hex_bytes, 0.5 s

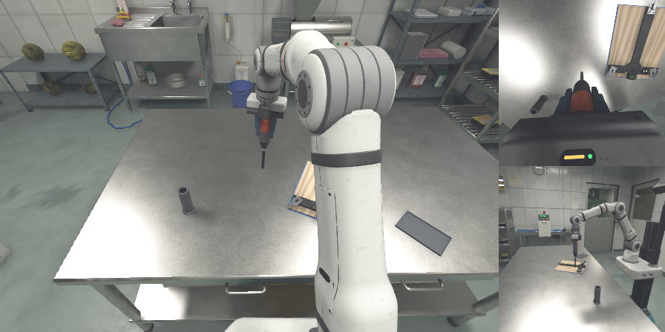R 50 451 635, -1 100 -1, 96 1 -28, 36. Base. Head 0 43. Camera 731, 0 69 73, 100 0 0

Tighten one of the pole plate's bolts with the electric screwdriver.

B2DC758E7800800800FFD800800800800800
